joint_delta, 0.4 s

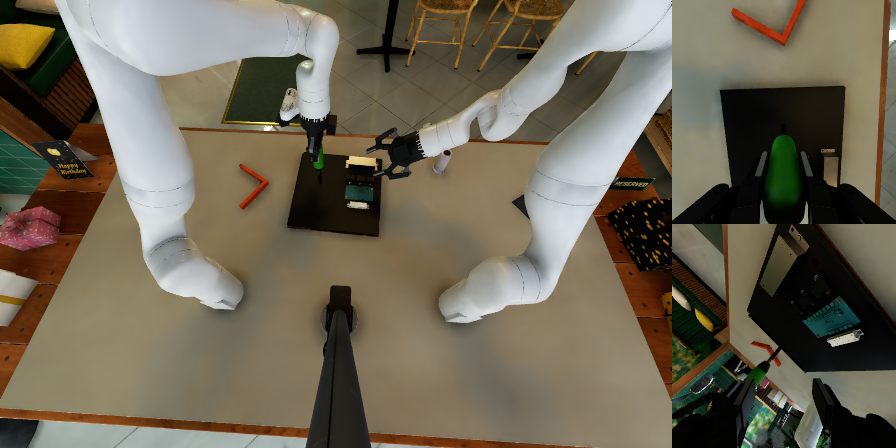R joints 7 29 8 125 -76 57 14, 422 -85 180, 6 77 -63, -71 -41 -57, 60. L joints 45 25 16 95 -5 62 -113, 431 88 208, 1 3 -100, 100 -9 1, 31. Camera -98 3 805, 45 2 -89, 5 -100 0

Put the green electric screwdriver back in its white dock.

R499564477519381574350500 L502500501499502501496491
